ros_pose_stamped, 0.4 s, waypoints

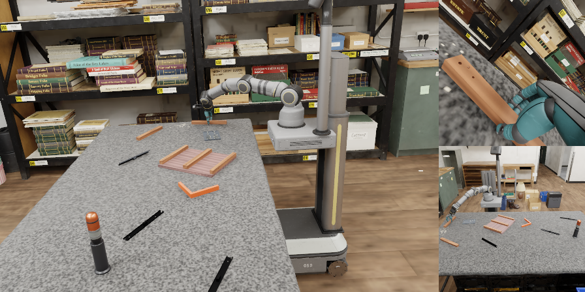R 514 -411 21, -1 0 -100, -16 -99 0, 21, tips 13 23 104, 17 56 105, 3 56 105. Base. Camera 440 1897 743, 1 -93 -36, -100 2 -6
pose: {position: {x: 0.5142, y: -0.4112, z: 0.0212}, orientation: {x: -0.997, y: 0.083, z: 0.003, w: 0.002}}
gripper: {position: 0.0207}
thumb: {thumb_x: 0.0126, thumb_y: 0.0228, thumb_z: 0.1044}
index: {index_x: 0.0171, index_y: 0.0561, index_z: 0.1049}
middle: {middle_x: 0.0029, middle_y: 0.0561, middle_z: 0.1050}
base: {forward: 0.0000, left: 0.0000, turn_left: 0.000}

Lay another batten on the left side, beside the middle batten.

pose: {position: {x: 0.5133, y: -0.4113, z: 0.1001}, orientation: {x: -0.997, y: 0.083, z: 0.003, w: 0.002}}
gripper: {position: 0.0060}
thumb: {thumb_x: 0.0128, thumb_y: 0.0337, thumb_z: 0.1014}
index: {index_x: 0.0181, index_y: 0.0491, index_z: 0.1029}
middle: {middle_x: 0.0032, middle_y: 0.0513, middle_z: 0.1034}
